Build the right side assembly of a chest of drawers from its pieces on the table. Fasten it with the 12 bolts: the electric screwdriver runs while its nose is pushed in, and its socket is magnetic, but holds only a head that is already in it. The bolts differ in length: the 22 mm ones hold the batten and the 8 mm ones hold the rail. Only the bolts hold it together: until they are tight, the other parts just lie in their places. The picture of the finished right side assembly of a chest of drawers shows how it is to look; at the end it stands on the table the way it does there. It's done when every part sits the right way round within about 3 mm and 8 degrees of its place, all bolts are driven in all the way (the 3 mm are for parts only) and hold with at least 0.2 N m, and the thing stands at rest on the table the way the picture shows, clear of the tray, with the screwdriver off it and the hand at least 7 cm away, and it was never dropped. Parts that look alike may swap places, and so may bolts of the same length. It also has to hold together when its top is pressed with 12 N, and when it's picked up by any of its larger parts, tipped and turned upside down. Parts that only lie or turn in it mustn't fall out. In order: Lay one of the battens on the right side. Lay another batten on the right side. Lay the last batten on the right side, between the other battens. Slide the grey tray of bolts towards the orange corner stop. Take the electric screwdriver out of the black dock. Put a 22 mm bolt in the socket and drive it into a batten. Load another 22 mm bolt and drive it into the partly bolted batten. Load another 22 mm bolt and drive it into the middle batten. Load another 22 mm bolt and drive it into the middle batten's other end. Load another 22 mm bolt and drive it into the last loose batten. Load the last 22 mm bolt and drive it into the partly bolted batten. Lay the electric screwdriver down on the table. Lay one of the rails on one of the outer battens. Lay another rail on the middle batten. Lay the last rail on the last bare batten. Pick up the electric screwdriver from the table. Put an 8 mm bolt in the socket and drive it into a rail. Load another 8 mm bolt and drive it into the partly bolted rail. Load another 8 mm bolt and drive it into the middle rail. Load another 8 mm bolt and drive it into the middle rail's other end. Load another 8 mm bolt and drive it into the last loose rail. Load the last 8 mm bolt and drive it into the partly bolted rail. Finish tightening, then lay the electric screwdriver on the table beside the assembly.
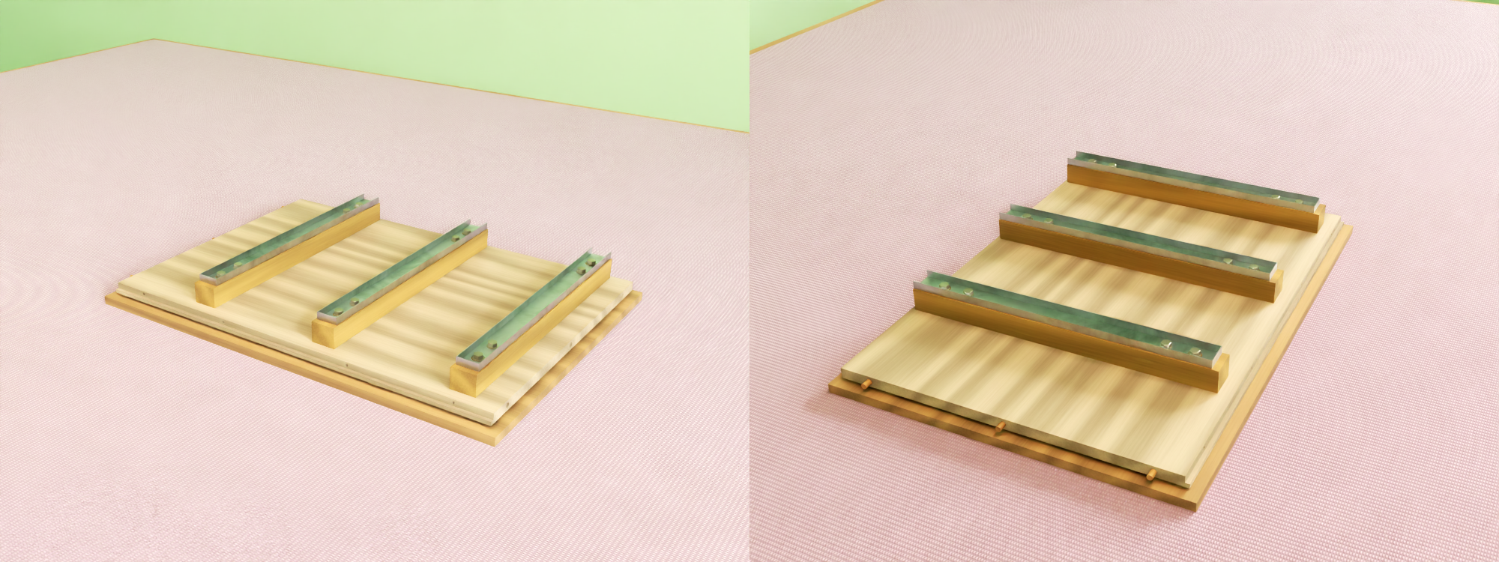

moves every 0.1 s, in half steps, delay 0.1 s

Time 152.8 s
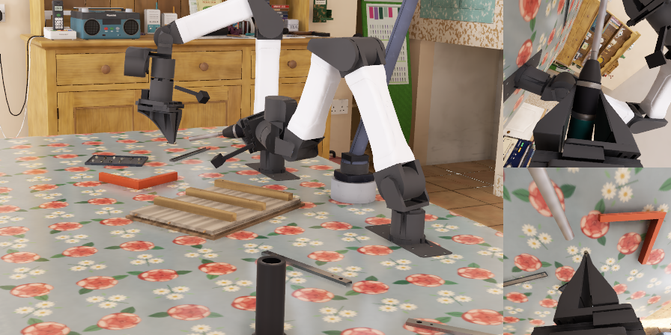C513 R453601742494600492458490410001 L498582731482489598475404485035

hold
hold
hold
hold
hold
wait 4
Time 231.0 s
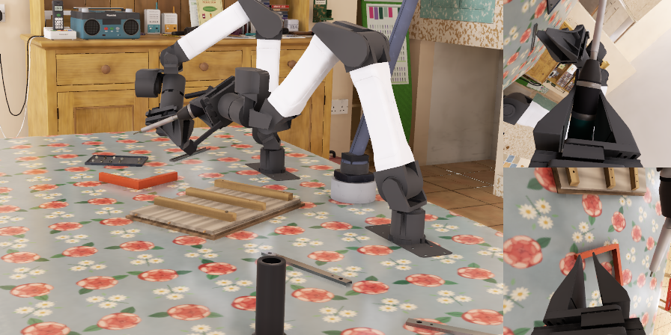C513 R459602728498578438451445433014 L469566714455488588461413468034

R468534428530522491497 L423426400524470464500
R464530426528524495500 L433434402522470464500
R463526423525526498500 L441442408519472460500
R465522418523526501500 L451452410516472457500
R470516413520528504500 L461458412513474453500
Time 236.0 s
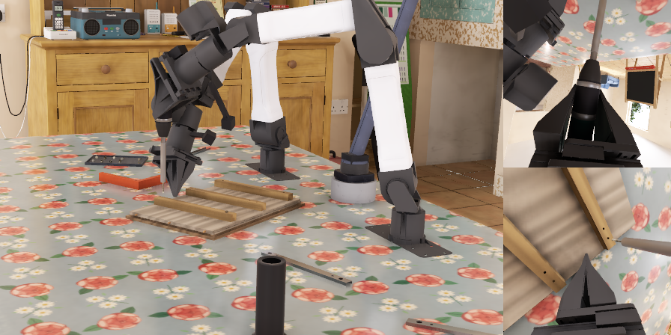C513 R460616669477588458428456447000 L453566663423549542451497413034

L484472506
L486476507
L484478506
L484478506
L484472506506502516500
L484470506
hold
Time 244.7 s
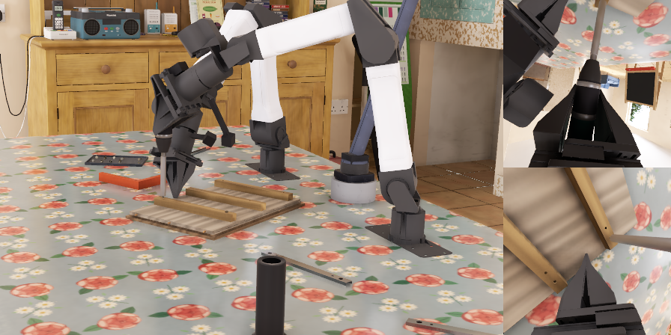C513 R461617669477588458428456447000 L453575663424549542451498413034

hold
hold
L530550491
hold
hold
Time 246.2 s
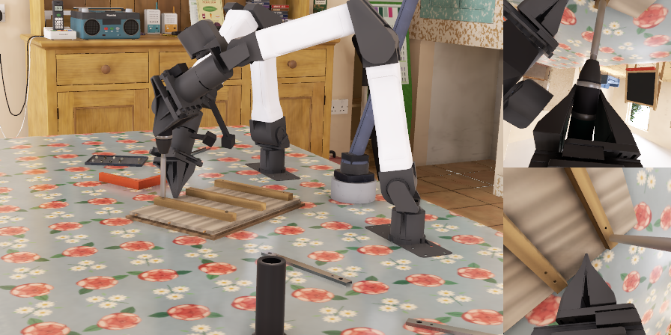C513 R461617669477588458428456447000 L453576663424549543451498413034

L531550489
L531552489
hold
hold
L531550489492498477500
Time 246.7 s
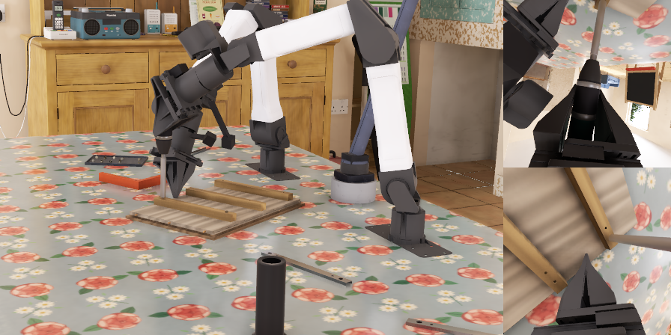C513 R461617669477588458428456447000 L453576663424549543451498413034

hold
hold
L529550488
hold
hold
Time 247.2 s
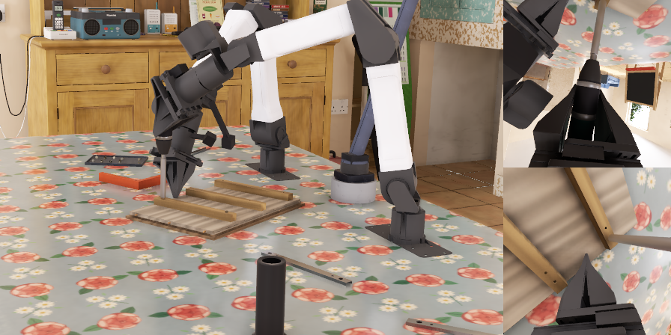C513 R461617669477588458428456447000 L454576663424549543451498413034

hold
hold
hold
hold
hold
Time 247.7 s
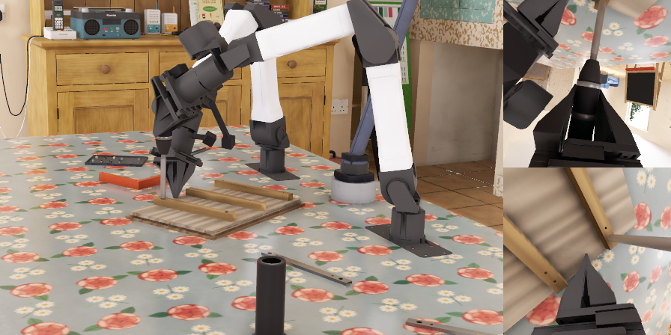C513 R461617669477588458428456447000 L453576663424549542451499413034

hold
hold
hold
hold
hold
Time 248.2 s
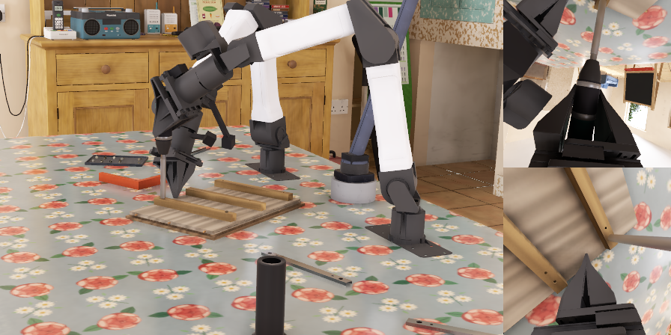C513 R461617669477588458428456447000 L453576663423549542452499412034

hold
hold
hold
hold
hold
L529552488
hold
hold
L530552491
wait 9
R505520519 L524540490492500483500
R504518521 L518524493494502489500
L508500497498502499500
L495476502501502509500
R506520522 L488460508504504517500
L485446511504504521500
L483440510506504522500
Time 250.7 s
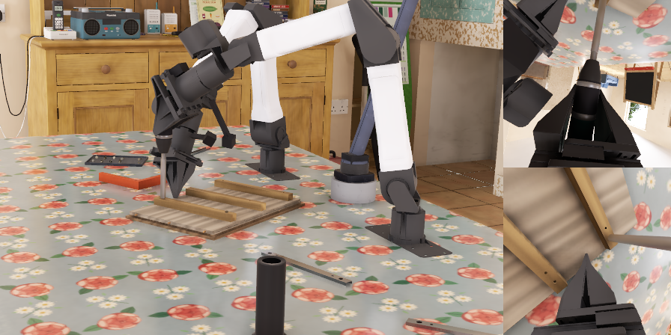C513 R460617670477588458428456447000 L453575663423548542451499413034

R506520522512502497500 L486438507
L490438504504504517500
L494438504503504512500
L496446505502504510500
L498466504
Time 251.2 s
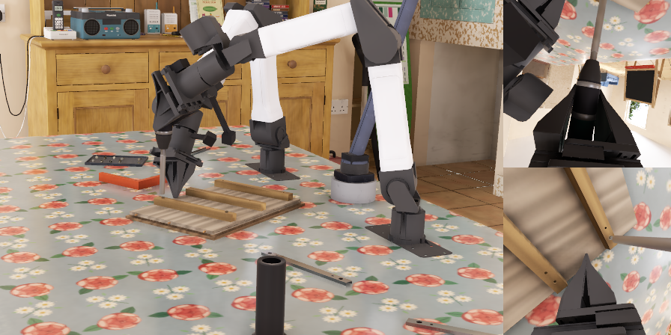C513 R460617670477588458428456447000 L453570663421545543451498413034

hold
hold
hold
hold
L491472505502502512500
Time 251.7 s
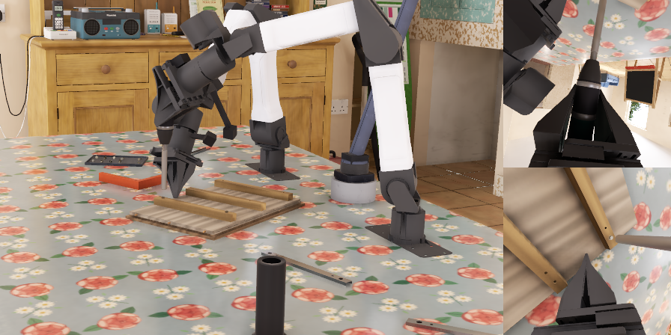C513 R460617670477588458428456447000 L454570662423547543451499413034

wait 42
R506516518512502498500
R501506507504502500500
R498498499500502500500 L490470504
R500492500 L486462507503504514500
R499484502 L479450508503506519500
R492472509503502499500 L467438510502510527500
R481464518505506498500 L460432513500516537500
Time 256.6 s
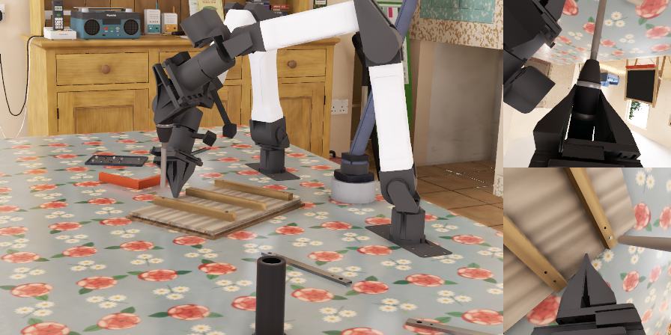C513 R460616669477587457428455447000 L453568663422546543451498413034

R472464536509510495500 L454438511496522546500
R463476556514514488500 L450442509493526553500
R455492576518520484500 L449442507491530561500
R451504590520522478500 L449440507488530564500
R450510598521526476500 L453434508485532570500
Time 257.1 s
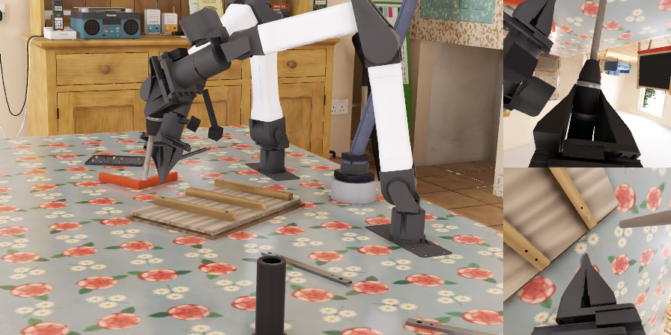C513 R451609676475589462422459454000 L449565662420535549443486419034

R450512603520526474500 L458428512485532572500
R454510604518526473500 L469432528485532572500
R455508605517524475500 L478442547483534571500
R459508606518522477500 L490460574480536568500
R462508605518520479500 L498474597479538565500
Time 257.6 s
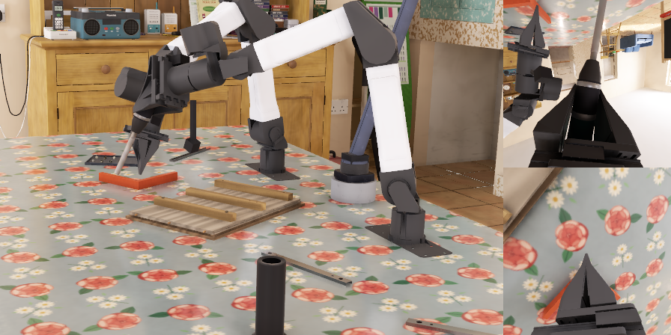C513 R438610695480595476410472467000 L445564665422519560438464431034

R463508608519518482500 L507486616478538562500
R463506608518514484500 L515492624478538562500
R465506613517514486500 L524494623480538563500
R468506617517512486500 L533494623482536564500
R474506622515512485500 L540490621483536565500
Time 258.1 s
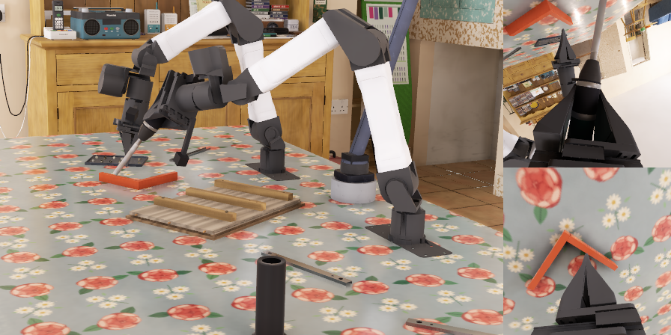C513 R428610714485598486404482479000 L449573686435513575434442452034

R480506624515510485500 L549486619485536565500
R486504625513510484500 L558480614489534567500
R492502621513510484514 L569474610493534569500
R489502617512510483506 L575466604499534569500
R487504616511510485500 L582454598504534571500
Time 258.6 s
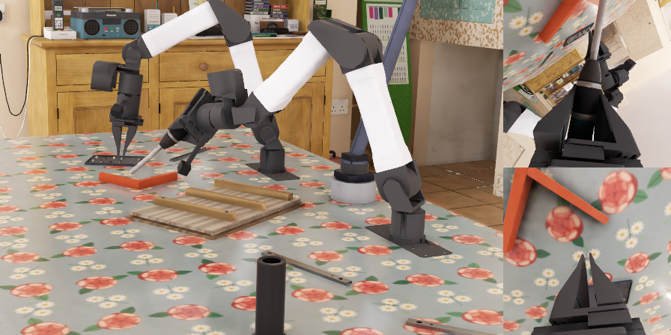C513 R422610737490599494401490489011 L461582707450510586441424474034

R483506617508510486505 L590440590511534572500
R486508616505510487507 L599430583515532572500
R488508615505510487500 L609422575520532571500
R491508613503510488500 L616420565522532570500
R498508612503510488500 L616422554526530567500
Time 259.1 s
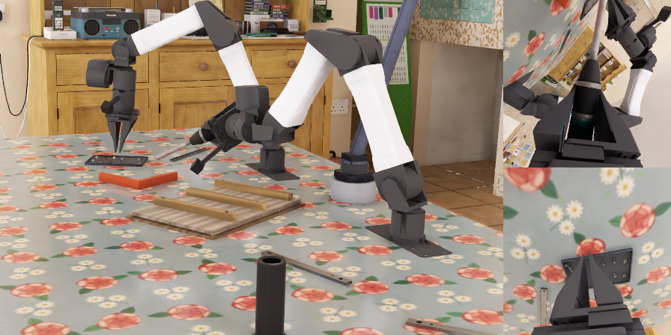C513 R417611759496600498400496500008 L480583723468500595458411485034

R505510606503510488504 L610424542525526563500
R510514593502508490500 L584430527525516554500
R512520575502504490500 L555440513521506544500
R511526550501502494500 L523456503515498530500
R509530530 L503470497511494520500
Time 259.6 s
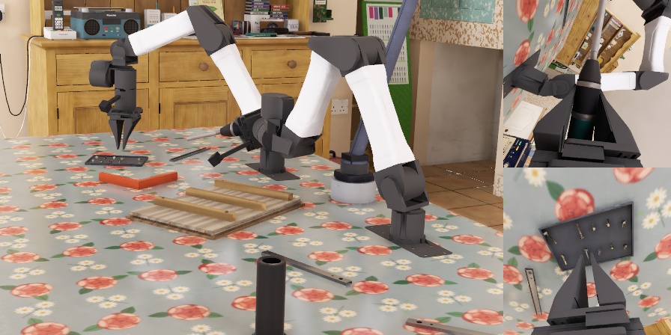C513 R416613778500600499400500508012 L497581731483489598474404485034

R505526515 L493474495509492515500
R499522506
hold
hold
R497506501502498501500
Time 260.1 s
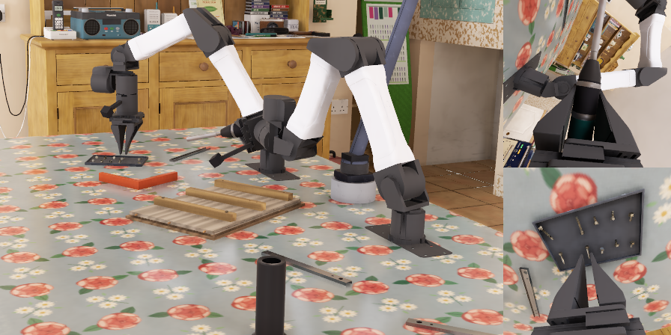C513 R417616780502600499400502508012 L497582731481489598475404485034

R499504502
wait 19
R497506501
R494512498
R494518498
R494524498
R496522500
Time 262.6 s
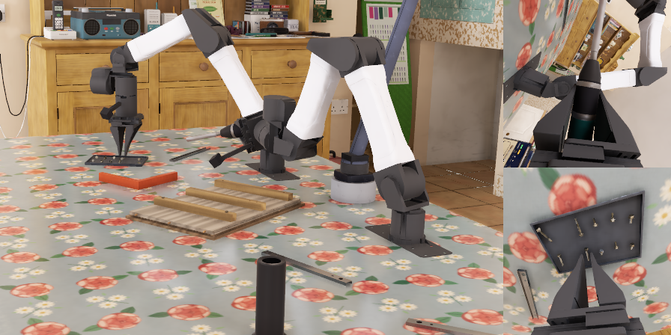C513 R417618779502600499400502507012 L497582731481490598475404485034

hold
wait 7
R501504503
R501500503
R503498503
R501498503503500499497
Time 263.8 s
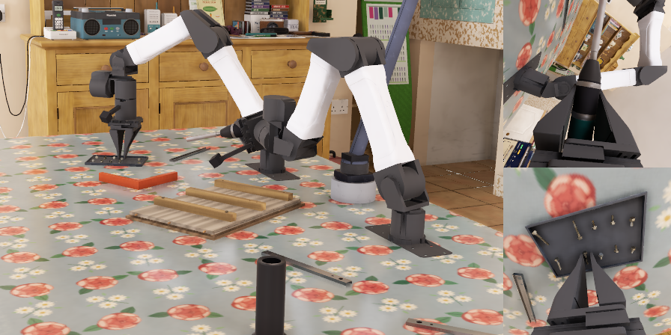C513 R416620779501600499400501507012 L497582731481490598475404485034

hold
R501498503503500499497
hold
hold
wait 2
R502500501500500500496
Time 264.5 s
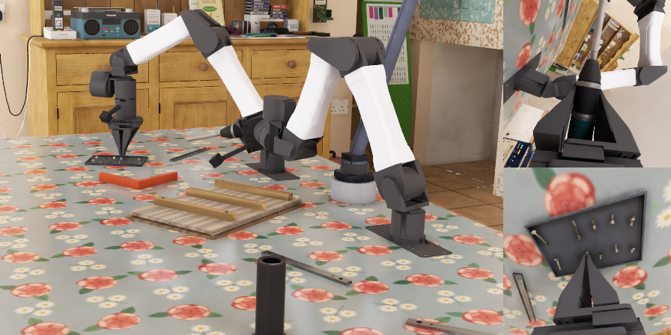C513 R416619780501600500400501507002 L497582731481490598475404485034

hold
hold
R502500501501500498509
hold
R502498501500500500492
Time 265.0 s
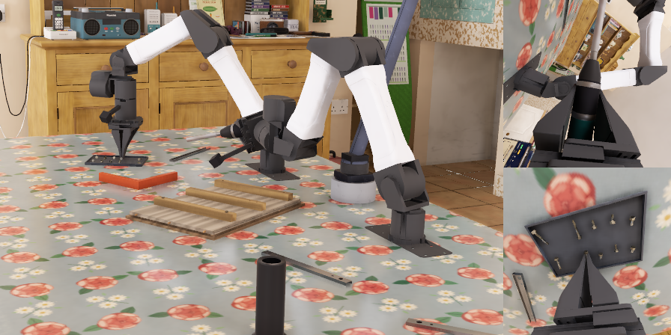C513 R416619780501600500400501508001 L497582731481490598475404485034

R502492501
R502482501
R503470493499496502500
R505458483499490502500
R516454468497480501500
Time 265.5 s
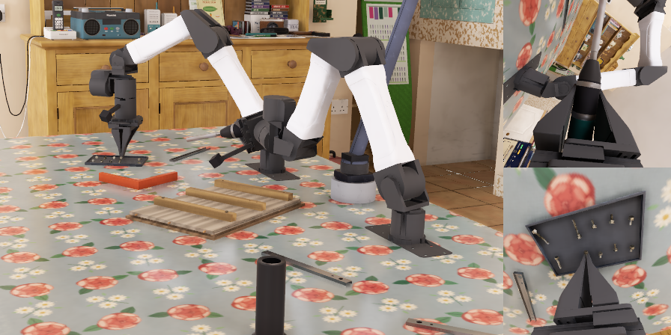C513 R416618780501600500400501508001 L497582731481490598475404485034

R526456454496470500500
R536462441496460500500 L497464497
R543468434495452502500
R547472431497446503500
R550474432496444505500
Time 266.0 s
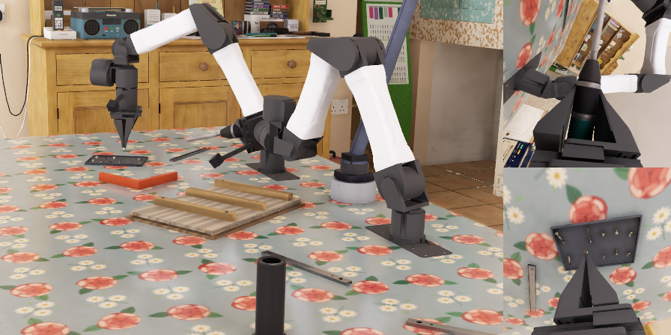C513 R419611772499600499400499492001 L497582731481490598475404485034

R551476437496442505500
R552476439496442505500
R550478443495442507500
R553480447495442507500
R554484449495442507500
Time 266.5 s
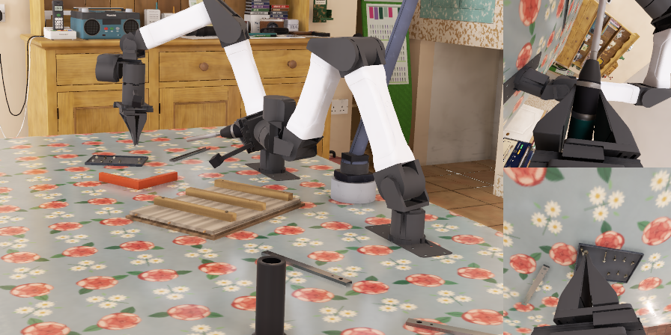C513 R429607760498600497408497460001 L497582731481490598475404485034

R553488453497442507500
R552490455497440507500
R552490455497440507500
R552492459497440507500
R554494464496442509500
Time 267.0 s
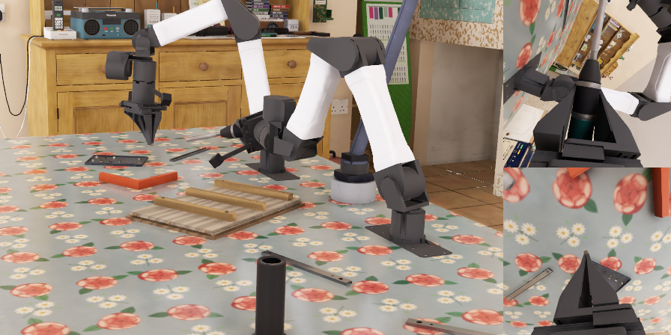C513 R439604751497600495427494432001 L497582731481490598475404485034

R555494469495444507500
R554492471495446507500
R551488476496454505500
R550484480496462505500
R543484486
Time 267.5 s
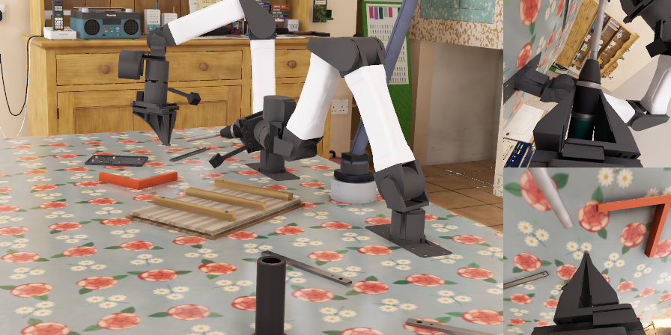C513 R450603744496600492452491413001 L497582731481490598475404485034

R533484488498486499500
R523488492499494497500
hold
hold
hold
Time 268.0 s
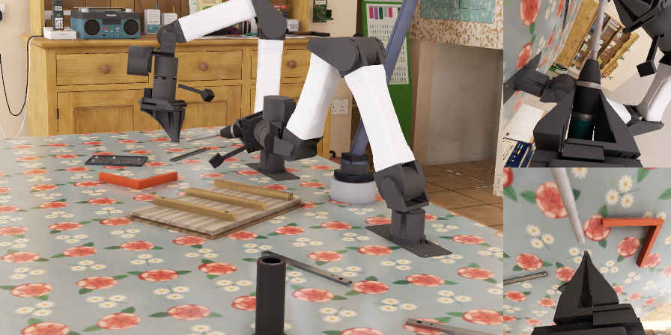C513 R455601742495599491461490409001 L497582731481490598475404485034

hold
hold
R503498497
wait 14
R505498498
R513498495
R522496490
R528496486
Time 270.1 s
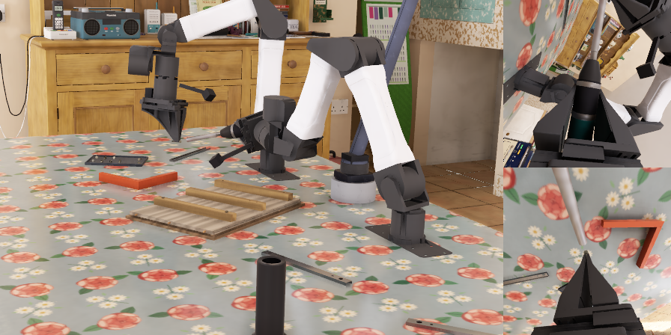C513 R456600742495600491461490408001 L497582731481490598475404485034

R529496484
R527496488
R523494492
R517490496
R514488497
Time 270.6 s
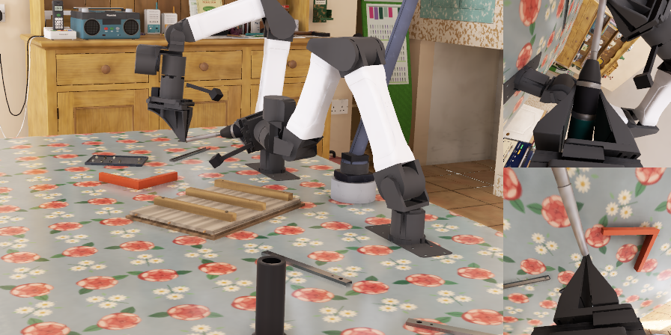C513 R460600740494599491462490408001 L497582731481490598476404485034

R514486497
R514486497 L499464497510498513500
R514486497
hold
hold
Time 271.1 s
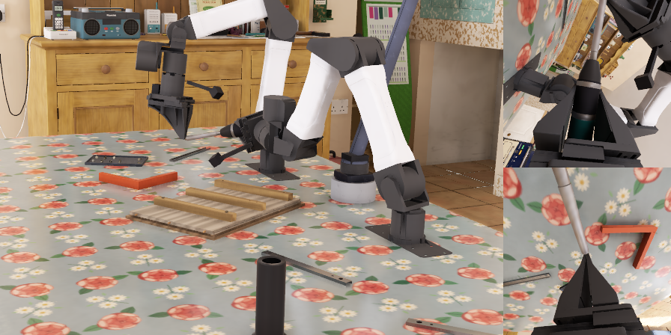C513 R460598740493599492462490408001 L497582731481489598477404485034

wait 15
R522494494497500488500 L493472495509496510500
R535494489495498470500 L482476490508488508500
R546494485495496450500 L475480487507484505500
R547494487496494438500 L475482487
R548492490491496440500
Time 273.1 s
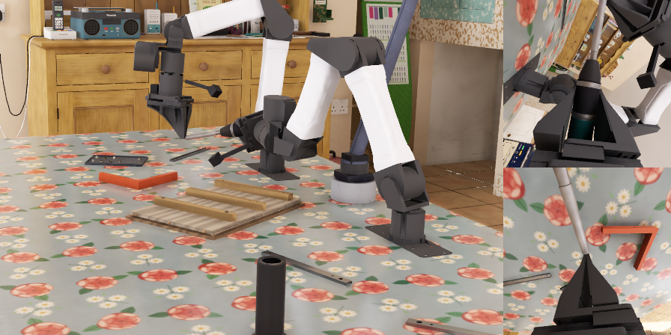C513 R460598740499600492462492408001 L496582730480489597477404485034

R549486493479500456500
R549484493465504474500
R546482489455506489500
R541482485447508497500
R536482483442508504500
